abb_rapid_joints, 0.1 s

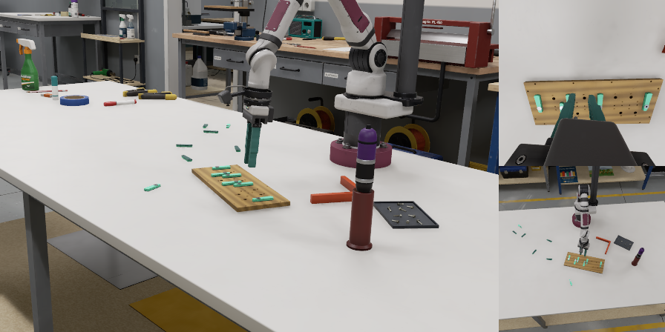R joints 3 35 112 -12 33 -163, 391 -27 820, 8 -4 -100, 43 90 0, 24. Camera 1346 1030 1213, -64 -71 -27, -75 66 2
MoveAbsJ [2.9,34.6,112.3,-12.2,33.3,-162.7], vmax, fine, tool0;
g_MoveTo 23.8;

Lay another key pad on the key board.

MoveAbsJ [8.8,30.8,117.7,-13.4,32.2,-158.9], vmax, fine, tool0;
